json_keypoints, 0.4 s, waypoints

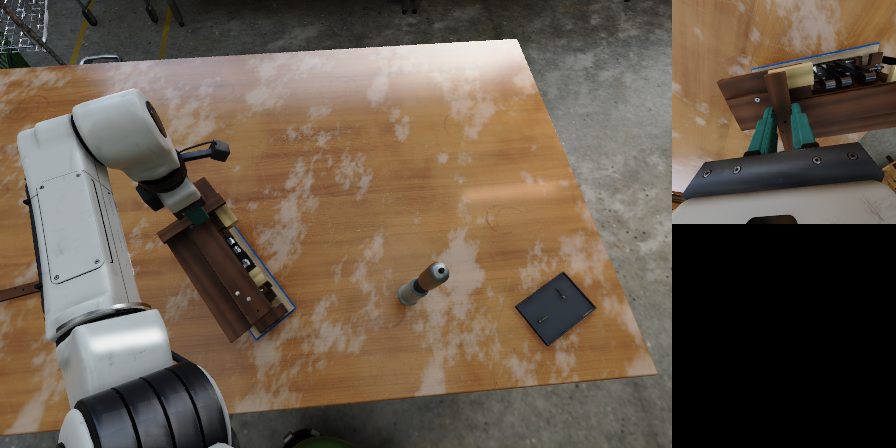R 628 540 180, -5 3 -100, -51 -86 0, 23. Base. Head 20 68. Camera 496 215 706, 35 13 -93, 34 -94 0
{"arm": {"points": [634.6, 536.8, 299.4, 639.3, 558.9, 179.6, 617.1, 522.0, 179.7]}, "base": [0.0, 0.0, 0.000], "head": [0.349, 1.188]}

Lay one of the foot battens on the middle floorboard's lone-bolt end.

{"arm": {"points": [634.8, 537.0, 296.5, 633.6, 549.4, 176.7, 623.2, 532.1, 176.7]}}
